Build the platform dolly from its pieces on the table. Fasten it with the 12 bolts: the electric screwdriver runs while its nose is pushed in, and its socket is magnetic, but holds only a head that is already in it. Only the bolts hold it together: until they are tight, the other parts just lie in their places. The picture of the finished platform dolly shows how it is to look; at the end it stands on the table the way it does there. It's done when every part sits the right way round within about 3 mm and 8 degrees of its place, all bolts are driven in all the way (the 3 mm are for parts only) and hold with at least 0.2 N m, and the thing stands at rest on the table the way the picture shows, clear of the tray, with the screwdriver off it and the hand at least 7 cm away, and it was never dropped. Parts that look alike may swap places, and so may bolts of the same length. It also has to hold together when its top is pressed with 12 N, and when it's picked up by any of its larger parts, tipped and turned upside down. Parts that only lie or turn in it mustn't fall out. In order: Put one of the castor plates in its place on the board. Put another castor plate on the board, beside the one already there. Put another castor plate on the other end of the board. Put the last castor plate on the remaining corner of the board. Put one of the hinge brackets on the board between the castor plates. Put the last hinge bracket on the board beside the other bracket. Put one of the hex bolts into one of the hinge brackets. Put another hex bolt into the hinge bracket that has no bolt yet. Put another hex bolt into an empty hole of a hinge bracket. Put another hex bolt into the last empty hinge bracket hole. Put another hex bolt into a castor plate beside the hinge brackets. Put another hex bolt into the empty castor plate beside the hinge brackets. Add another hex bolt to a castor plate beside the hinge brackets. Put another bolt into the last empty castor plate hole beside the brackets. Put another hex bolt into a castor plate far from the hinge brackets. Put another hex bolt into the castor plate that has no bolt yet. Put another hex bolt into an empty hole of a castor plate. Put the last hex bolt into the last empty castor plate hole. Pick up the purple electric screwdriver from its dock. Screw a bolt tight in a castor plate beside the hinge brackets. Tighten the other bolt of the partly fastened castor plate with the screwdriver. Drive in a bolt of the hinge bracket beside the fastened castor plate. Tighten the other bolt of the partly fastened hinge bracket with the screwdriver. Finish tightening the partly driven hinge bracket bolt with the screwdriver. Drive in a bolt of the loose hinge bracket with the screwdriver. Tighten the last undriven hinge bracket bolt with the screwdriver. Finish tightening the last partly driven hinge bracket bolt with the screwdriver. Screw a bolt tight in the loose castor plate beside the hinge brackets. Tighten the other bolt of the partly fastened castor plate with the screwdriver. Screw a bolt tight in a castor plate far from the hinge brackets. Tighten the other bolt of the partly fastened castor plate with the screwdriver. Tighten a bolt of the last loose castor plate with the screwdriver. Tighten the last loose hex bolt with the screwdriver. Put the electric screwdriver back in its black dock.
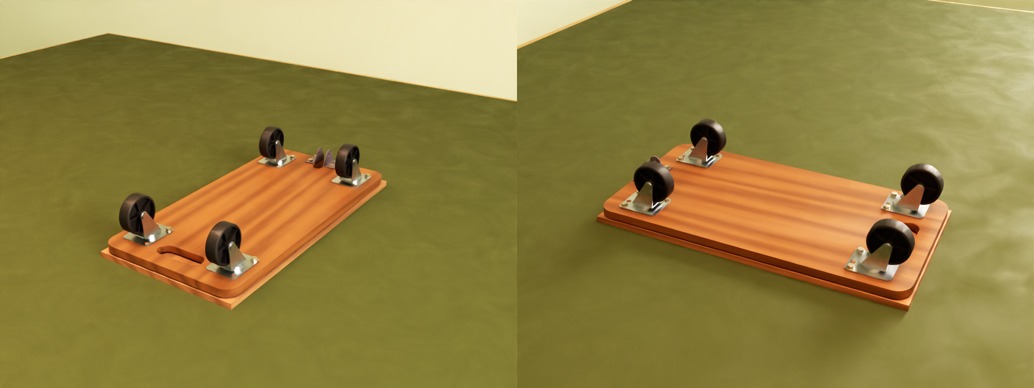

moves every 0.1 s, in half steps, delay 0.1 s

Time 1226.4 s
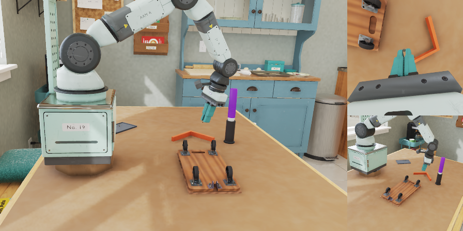C516 R538594547477597507458484589006e505476515

R542522413483578488500
R537530411483576488500
R532540409484572490500
R528546415487566491500
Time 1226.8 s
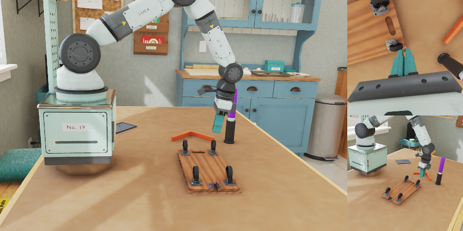C516 R547601526490599504518498598006e505476513

R519548438489548492500
R510542462495530494500
R503524483498514496500
hold
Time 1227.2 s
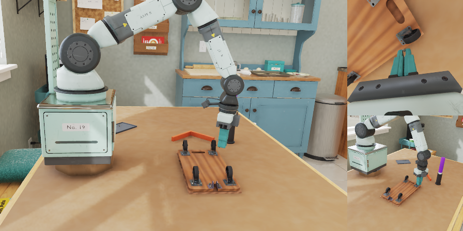C516 R549608519494600503537500593006e508481513

hold
hold
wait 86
R498494501
R494484501500502500500
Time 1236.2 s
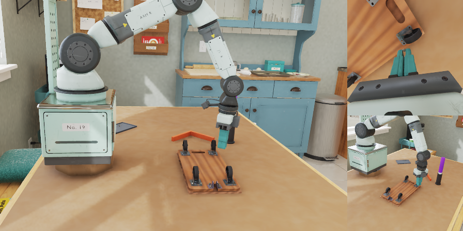C516 R549608519494600503537500593006e508480513

R475478499
R446486495498504501500
R426498494500506500500
R412514492500508500500
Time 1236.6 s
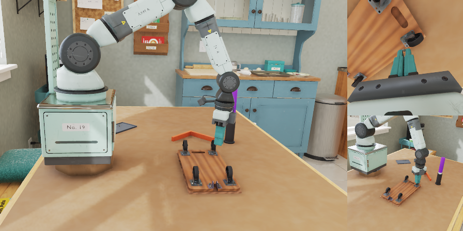C516 R541605518494600502539500592006e504474512

R416522492501508502500
R428520493
R453514494500504500500
R477506498
